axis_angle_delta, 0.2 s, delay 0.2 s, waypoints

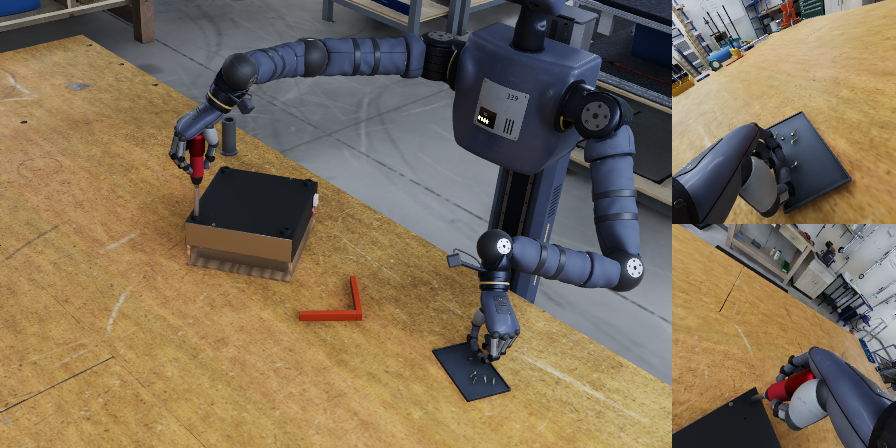R 733 -350 249, -4 0 -100, 90 -44 -4, 22, tips 15 28 123, 24 66 124, 6 66 124, -10 43 56, -22 42 51. L 551 283 11, 24 -12 -96, -45 -89 0, 2, tips 17 -35 106, 18 -60 108, 6 -44 74, -10 -40 66, -21 -39 59. Base. Camera 1741 876 1152, -64 -53 -55, -67 74 6

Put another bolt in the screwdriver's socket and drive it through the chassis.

right position: 0.0 0.0 -0.1; rotation: -0.88 -0.35 -0.32 0.3; gripper: 0.7; thumb: 0.2 1.9 -0.6; index: -0.1 -0.8 -0.2; middle: 0.0 -0.6 -0.2; ring: 0.0 0.0 0.0; little: 0.1 -0.1 0.2
left position: 0.7 -0.4 -1.4; rotation: -0.02 0.02 1.00 2.4; thumb: 0.0 0.0 0.0; index: 0.0 0.0 0.0; middle: 0.0 0.0 -0.1; little: 0.0 0.0 -0.1
base: 0.0 0.0 0.0
